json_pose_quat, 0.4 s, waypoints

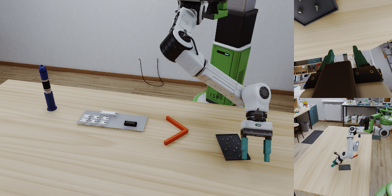R 606 561 83, 55 45 -71, -63 78 1, 62. Base. Camera 1304 795 721, -56 -64 -53, -75 66 0
{"arm": {"position": [0.606, 0.561, 0.083], "rotation": [0.360, -0.305, 0.872, 0.132], "gripper": 0.062}, "base": [0.000, 0.000, 0.000]}

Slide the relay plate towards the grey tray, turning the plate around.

{"arm": {"position": [0.632, 0.500, 0.084], "rotation": [0.295, -0.117, 0.930, 0.188], "gripper": 0.066}}
